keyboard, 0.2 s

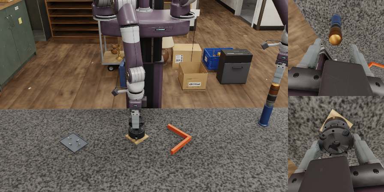R -36 648 849, -1 100 0, -2 0 -100, 74. L 589 487 945, 0 100 0, -57 0 -82, 64. Base. Camera 748, 0 53 85, 100 0 0

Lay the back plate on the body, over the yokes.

R> a1 f11 x14
